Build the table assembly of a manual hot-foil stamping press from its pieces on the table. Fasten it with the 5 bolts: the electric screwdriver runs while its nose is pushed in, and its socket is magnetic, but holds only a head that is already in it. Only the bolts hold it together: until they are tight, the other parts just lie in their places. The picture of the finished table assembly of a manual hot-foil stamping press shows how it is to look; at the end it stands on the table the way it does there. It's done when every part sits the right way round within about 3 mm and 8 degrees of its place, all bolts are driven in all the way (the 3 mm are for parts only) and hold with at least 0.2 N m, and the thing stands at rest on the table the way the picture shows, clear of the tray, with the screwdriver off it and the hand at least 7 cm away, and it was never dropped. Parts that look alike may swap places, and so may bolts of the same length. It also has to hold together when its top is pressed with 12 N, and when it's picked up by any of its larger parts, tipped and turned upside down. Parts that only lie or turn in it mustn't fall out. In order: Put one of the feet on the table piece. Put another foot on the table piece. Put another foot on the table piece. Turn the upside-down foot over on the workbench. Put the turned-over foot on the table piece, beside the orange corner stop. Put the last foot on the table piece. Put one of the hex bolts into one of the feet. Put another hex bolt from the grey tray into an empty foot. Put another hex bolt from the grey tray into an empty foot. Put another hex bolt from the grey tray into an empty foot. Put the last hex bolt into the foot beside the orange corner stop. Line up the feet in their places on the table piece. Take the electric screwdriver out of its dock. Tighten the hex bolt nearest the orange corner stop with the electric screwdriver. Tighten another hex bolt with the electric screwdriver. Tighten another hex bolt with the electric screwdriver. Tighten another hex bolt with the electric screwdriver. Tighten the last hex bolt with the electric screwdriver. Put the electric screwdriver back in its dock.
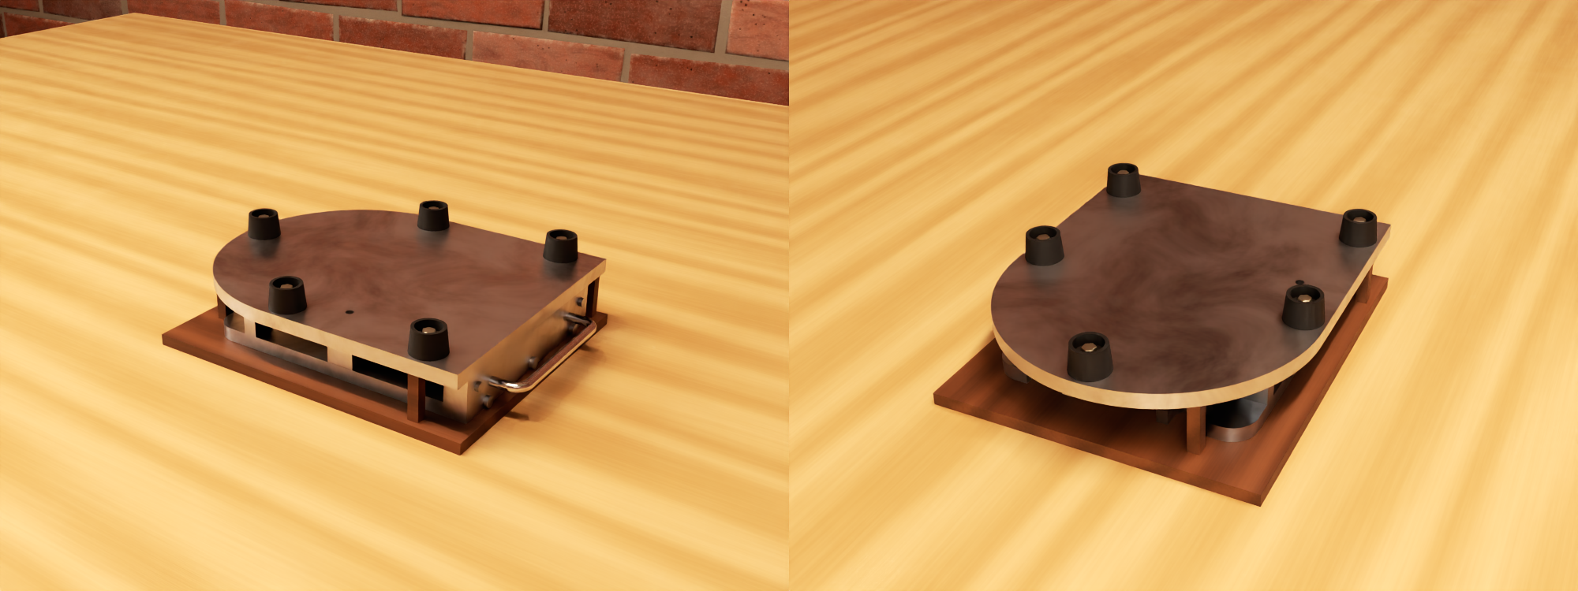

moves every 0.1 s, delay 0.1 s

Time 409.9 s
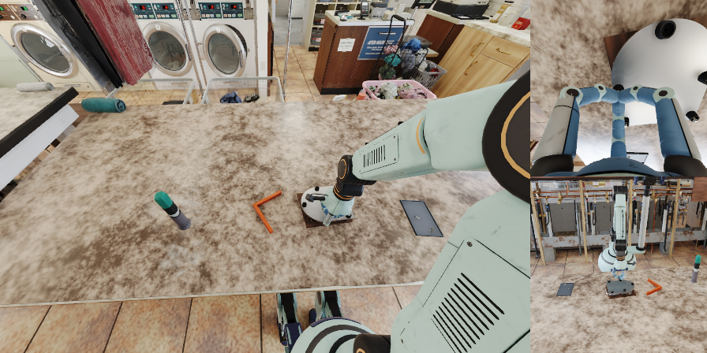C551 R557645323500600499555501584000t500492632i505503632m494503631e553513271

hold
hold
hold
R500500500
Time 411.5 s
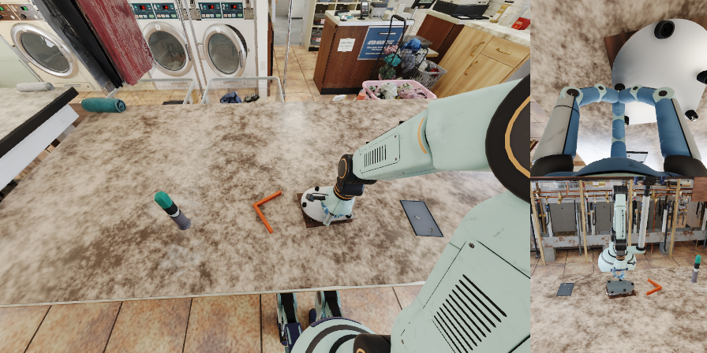C551 R557645323500600499555501584000t500492632i505503632m494503632e553513271

hold
hold
hold
hold
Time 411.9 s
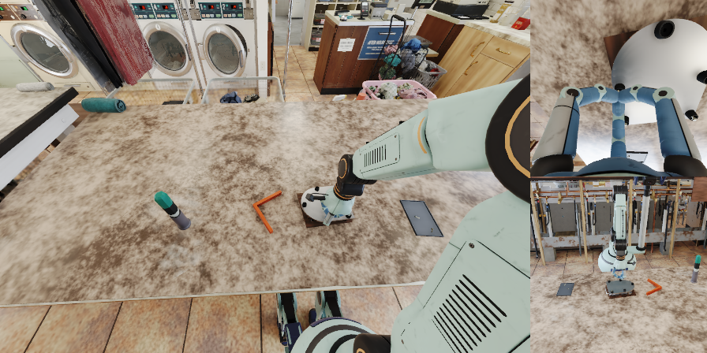C551 R557645323500600499555501584000t500492632i505503632m494503632e553513271

hold
hold
R500500501
R501500502
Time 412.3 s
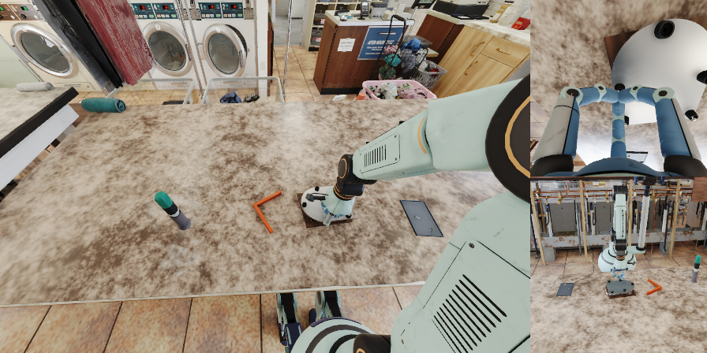C551 R557645324500600499555501584000t500492632i505503632m494503632e553513271

hold
hold
R500501500
hold
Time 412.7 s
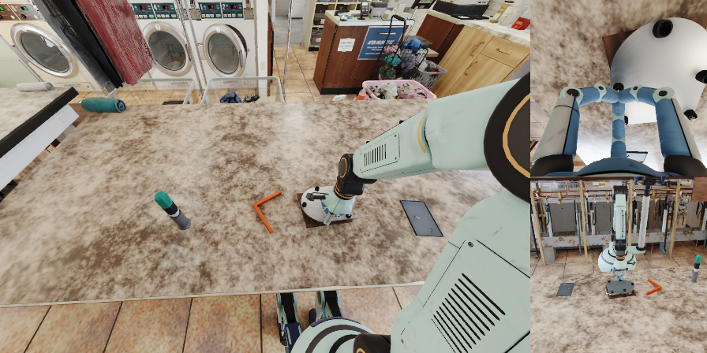C551 R557645324500600499555501584000t500492632i505503632m494503632e553513271

R500501500
hold
R500501500
hold
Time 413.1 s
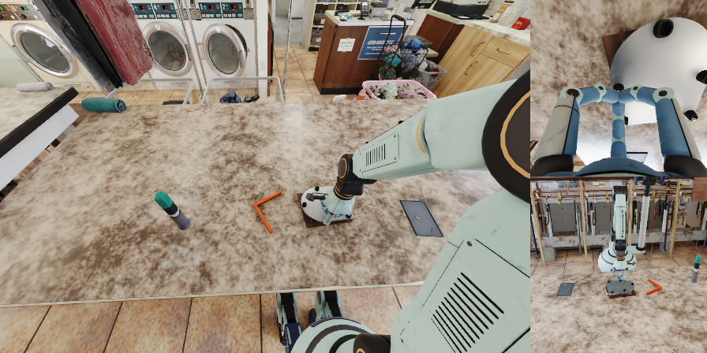C551 R557645324500600499555501584000t500492632i505503632m494503632e553514272

hold
hold
R500501499
hold
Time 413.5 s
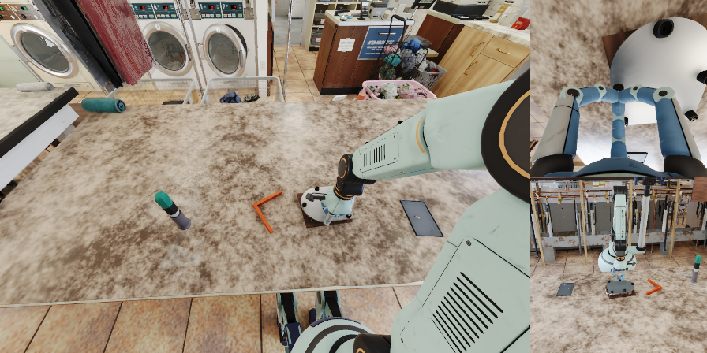C551 R557645324500600499555501584000t500492632i505503632m494503631e553514272

R500500500
hold
hold
hold
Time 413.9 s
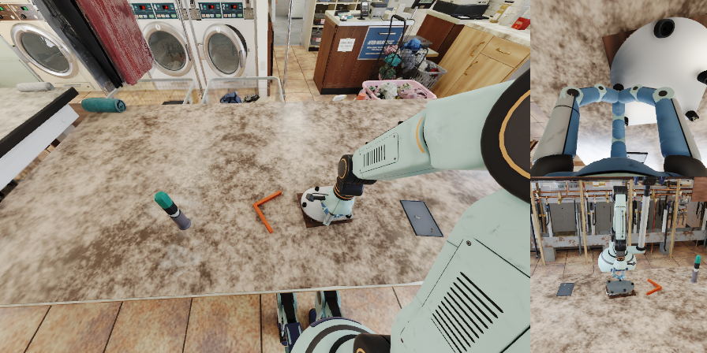C551 R557645324500600499555501584000t500492632i505503632m494503632e553514272

hold
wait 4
R500501500
hold
R500501500
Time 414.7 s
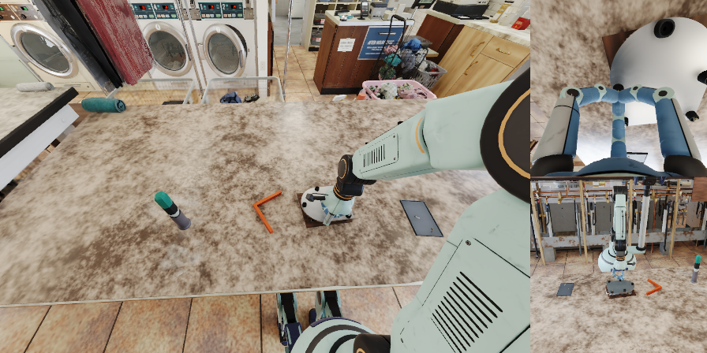C551 R557646324500600499555501584000t500492632i505503632m494503632e553514272

hold
hold
hold
hold
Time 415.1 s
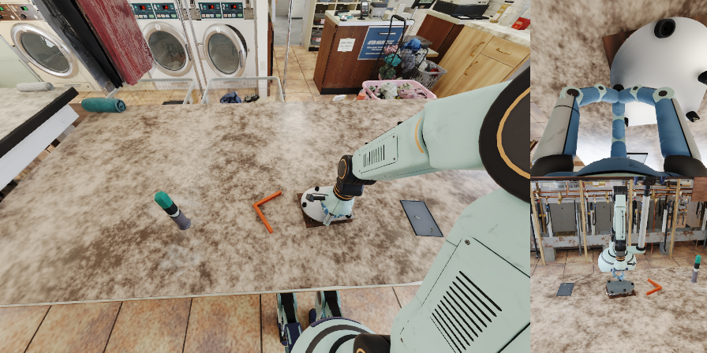C551 R557646324500600499555501584000t500492632i505503632m494503632e553514272

hold
hold
Rm501500500
Rt500498500i502501500m498501500
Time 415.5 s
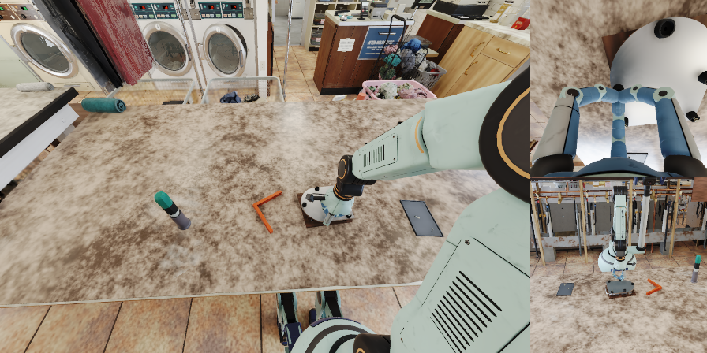C551 R557646324500600499555501584000t500492632i505503632m494503632e553514272

hold
hold
Ri502501501
Rm499501501
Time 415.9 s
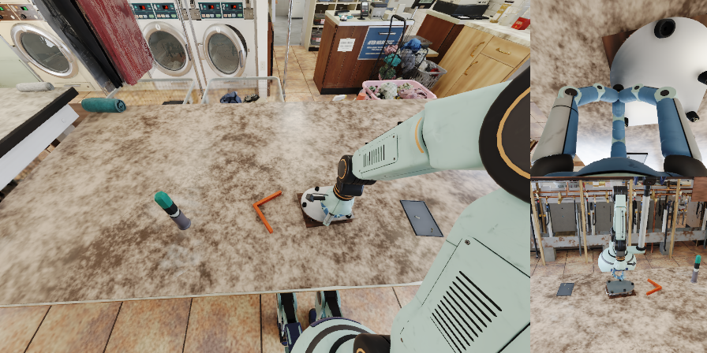C551 R557646324500600499555501584002t500491632i507504632m492504631e553514272

hold
Rt500498500i502501500m498501501
Ri502501500
hold
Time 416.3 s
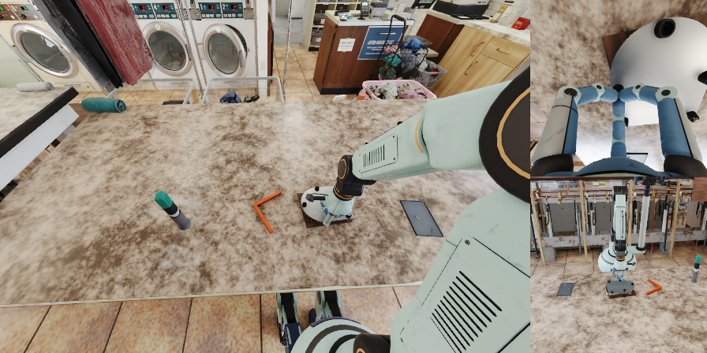C551 R557646324500600499555501584005t500489632i509505632m491505632e553514272

hold
Rt500498500i502501500m498501500
hold
R500499500
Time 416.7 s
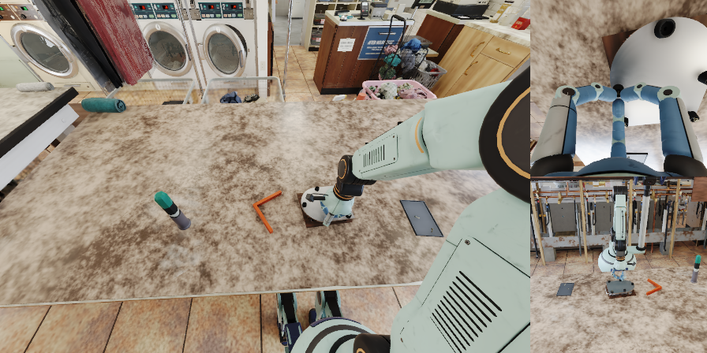C551 R557646324500600499555501584009t500487632i511506632m489506632e553514272

R500497500
R499494500
R499491500
R500491500t500497500i502501500m497502500
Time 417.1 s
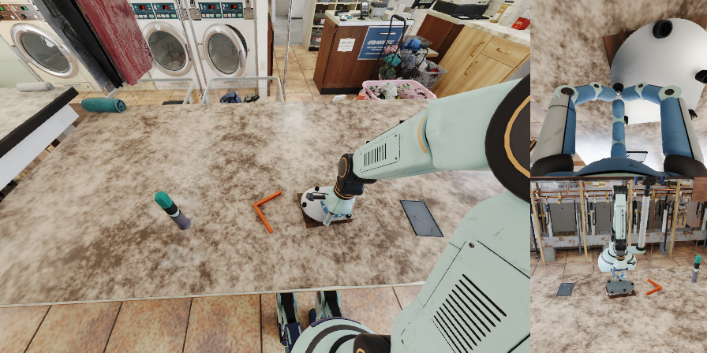C551 R557643324500600499555501584010t500487632i511507632m489506633e553513270

R500494501
R500496501i502501500m498501500
hold
hold
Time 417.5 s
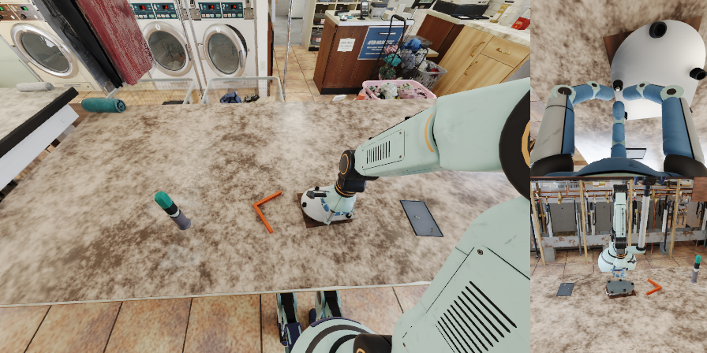C551 R557641324500600499555501584016t500484632i514508632m486508633e553512269

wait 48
R503499500
R508496500t500502500i498499500m502499500
R516493501i498499499m503499499
R524492502500501500500t500503499i496498498m504498498
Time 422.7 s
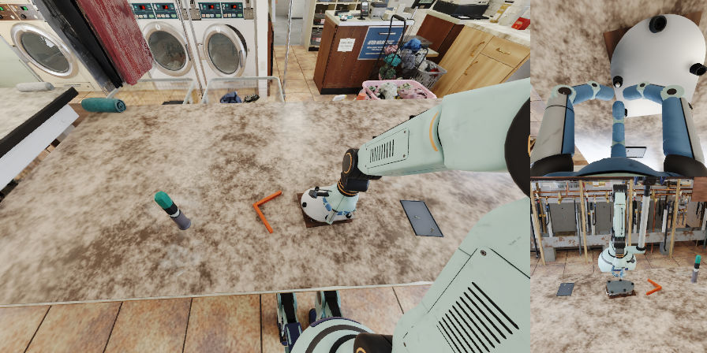C551 R560640324499600499555501584013t500485632i512507632m488507632e554512268

R533493501500503500500t500503499i496498498m504498498
R540496500500505499500m503498498
R546498501500506499500t500500501i501501502m499501502
R549500502500506500500t500499501
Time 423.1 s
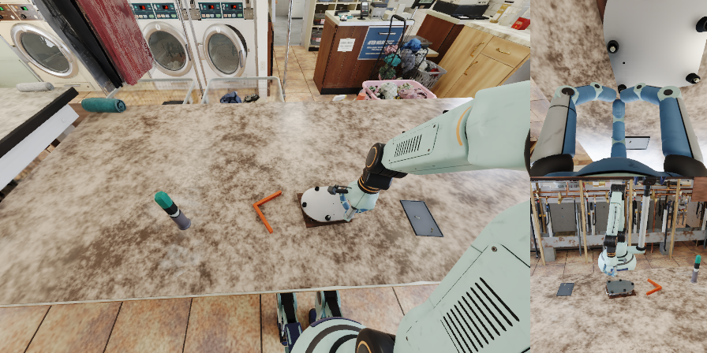C551 R577638325499600499560501580006t500488632i509506631m491506631e557512268

R549500502500506499500
R548500502500506499500
R548500502500506499500i501500500m499500500
R548501503500507499500
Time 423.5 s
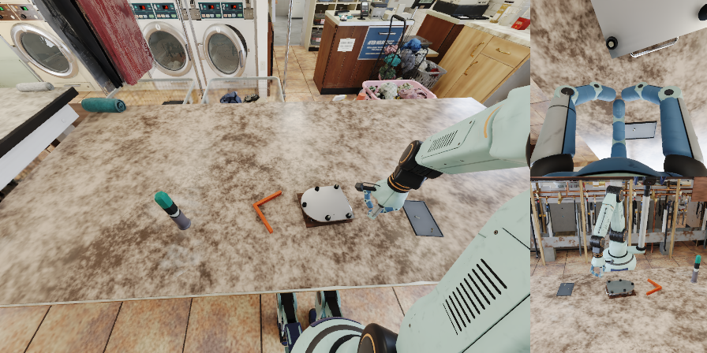C551 R598638326499600499567502574010t500487632i511507633m489507633e565515273

R547502503500507499500
R548501502500506499500
R548501502500506499500
R549502501500506499500
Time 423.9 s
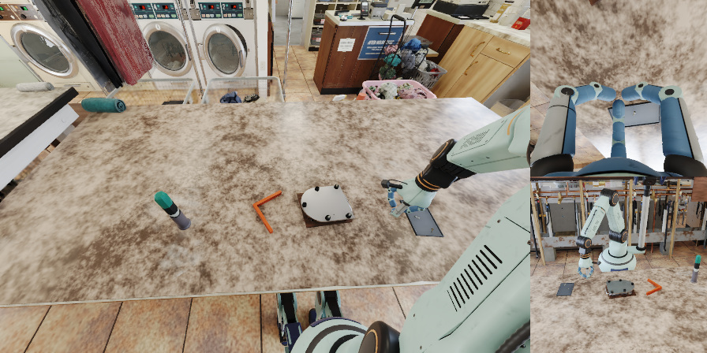C551 R619638327499600499574502567011t500487632i512507633m488507633e574520278

R548503502500506499500
R546504503500506499500
R543510502500505499500
R536517501500504499500
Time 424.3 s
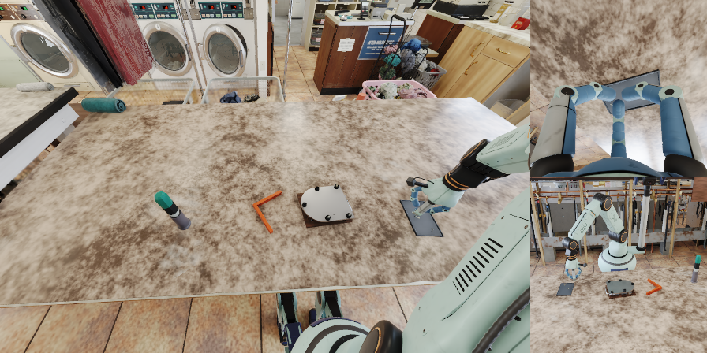C551 R639641327499600499580502561011t500487632i512507633m488507633e586526282

R527520501
R518520500
R511516500
R507512500
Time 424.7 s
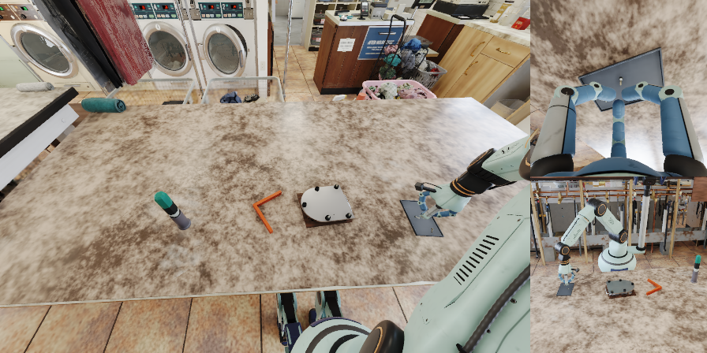C551 R648649327499600499581501559011t500487632i512507633m488507633e594533286

R504507500
R502504500
hold
R500501500
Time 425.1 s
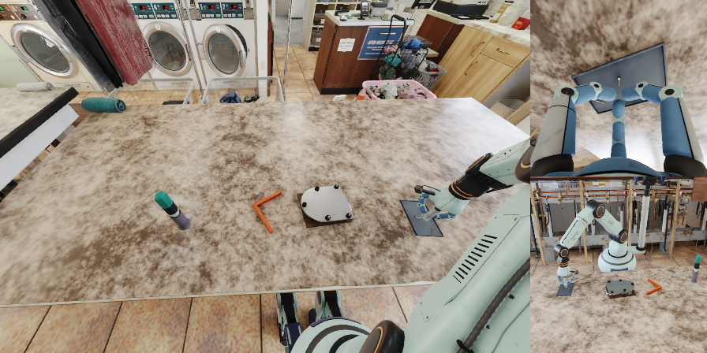C551 R649651327499600499581501559011t500487632i512507633m488507633e595534286

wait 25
R498502501
R497504502
R497505502
R497505501
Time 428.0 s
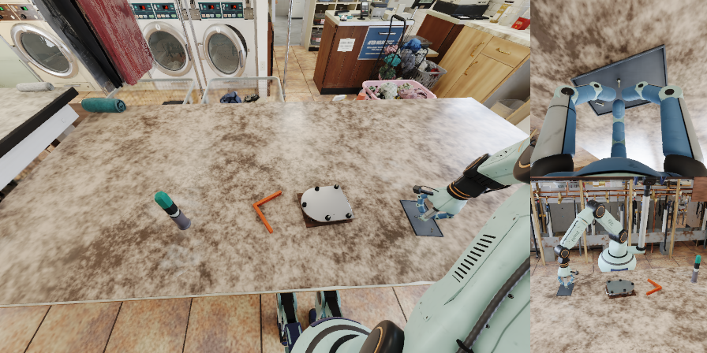C551 R648652328500600499581501559011t500487632i512507633m488507633e595535287

R497504501
R497504502
R497505502
R497505501
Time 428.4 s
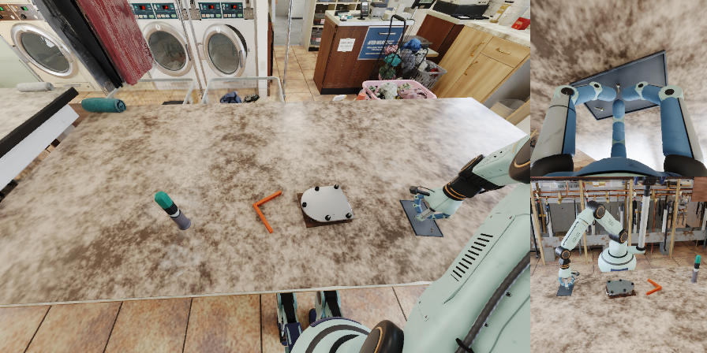C551 R647654329500600499581501559011t500487632i512507633m488507633e595536288

R498505500
R499505500
R500505500
R500504500
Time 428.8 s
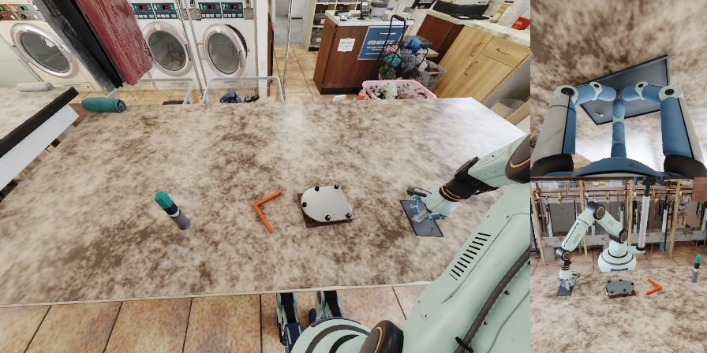C551 R646656329500600499581501559011t500487632i512507633m488507633e595537289

R500503500
hold
R500502500
R499502500
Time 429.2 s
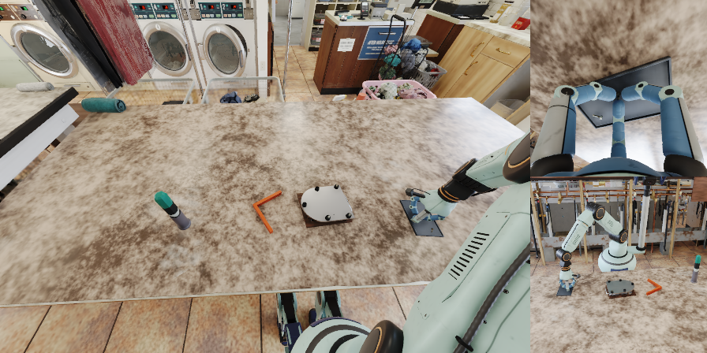C551 R646657329500600499581501559011t500487632i512507633m488507633e595537289

R499502500
R500502500
R500503500
R500500500
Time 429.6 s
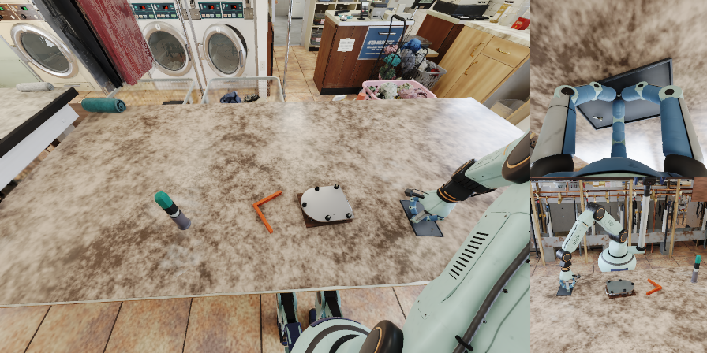C551 R646658329500600499581501559010t500487632i512507633m489506632e596537289

hold
hold
R500500500
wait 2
Rt500502500i498499500m501499501
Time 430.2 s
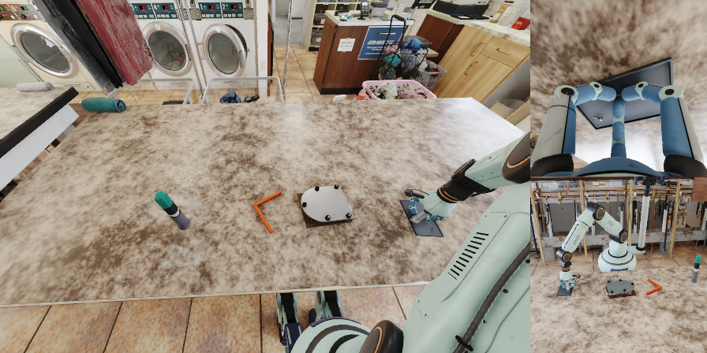C551 R646658329500600499581501559010t500487632i512507633m489506632e595537289

Rt500505500i496497500m504498500
Ri496497500
Rt500505500i495497500m504498500
Rt500499500i500500499m504498501
hold
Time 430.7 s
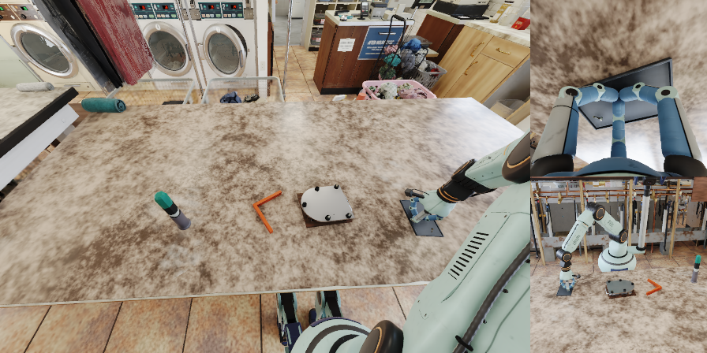C551 R646658329500600499581501559002t500491633i508505634m493504632e595537289

Rt500502499i497498498m500500499
Rt500504498i495497497m501500498
hold
Ri496498498
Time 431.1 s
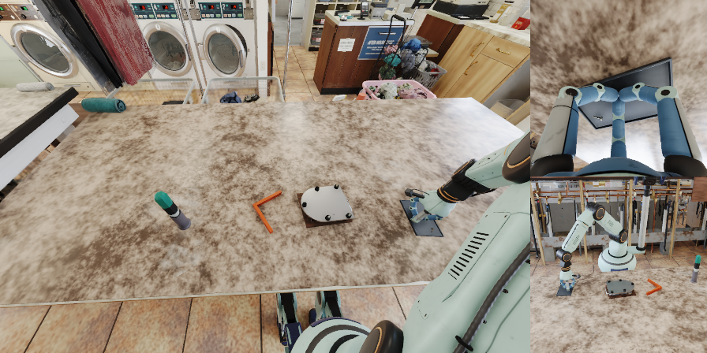C551 R646658329500600499581501559000t500491633i508504633m494504631e595537289

R501500500
R503500499m501499500
R505500498
R506500497
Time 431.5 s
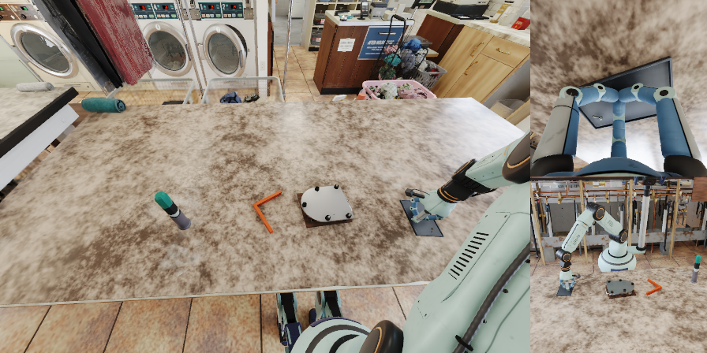C551 R647658329500600499581501559000t500491633i507504633m494504631e596537289

R506501497
R504501498
R502501499
hold
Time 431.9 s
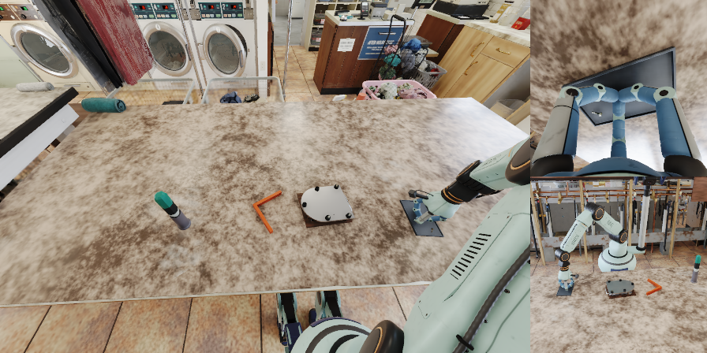C551 R649658328499600499581501559000t500491633i507504633m494504631e597538288

R501500500
Rm501499499
hold
hold
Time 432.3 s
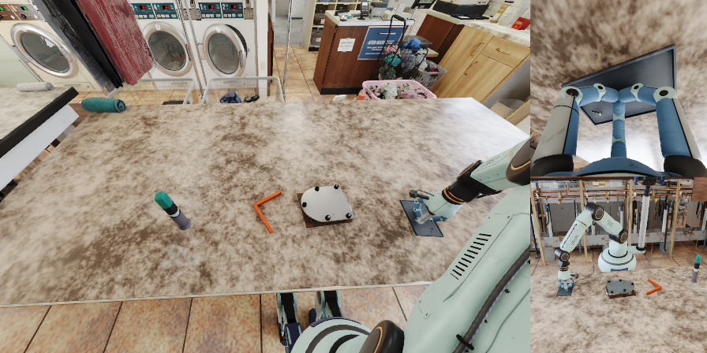C551 R649658327499600499581501559000t500491633i507504633m494504631e597538288

Rt500501499i499499499
Rt500501500i500499500m501500500
Rt500498500i502501500m498501500
Rt500496500i504502500m496502500
Rt500493500i506504500m493504501
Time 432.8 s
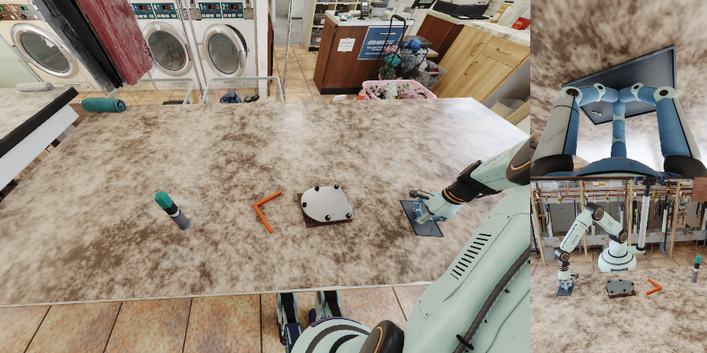C551 R649658328500600499581501559002t500491633i508504633m493504631e597538288

hold
hold
hold
Ri501501500
